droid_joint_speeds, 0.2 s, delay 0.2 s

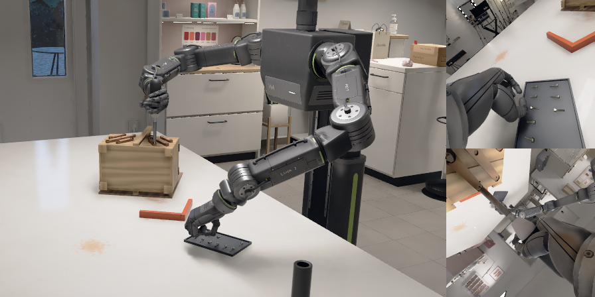R joints 68 61 -80 107 -31 30 8, 536 -102 288, 78 60 -15, -62 76 -21, 0, tips 14 41 101, 22 43 103, 4 30 99, -11 39 103, -22 39 91. L joints 51 56 -80 79 98 -29 -17, 534 275 24, -11 -20 -97, -88 47 0, 3, tips 15 -28 90, 15 -51 91, 6 -37 62, -9 -34 55, -18 -33 50. Torso joints 747. Base. Camera 1152 1483 622, -47 -84 -26, -88 48 4

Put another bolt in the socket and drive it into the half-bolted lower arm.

[-0.02, 0.00, 0.00, 0.00, 0.00, 0.00, -0.02, 1.00, 0.010, 0.004, -0.006, 0.000, 0.000, 0.000, 0.000, 0.000, 0.000, 0.000, 0.000, 0.000, 0.000, 0.000, 0.000, 0.00, -0.01, 0.00, -0.01, 0.00, 0.00, -0.01, 0.95, 0.000, 0.000, 0.000, 0.000, 0.000, 0.000, 0.000, 0.000, 0.000, 0.000, 0.000, 0.000, 0.000, 0.000, 0.000, 0.000, 0.000, 0.000, 0.00]
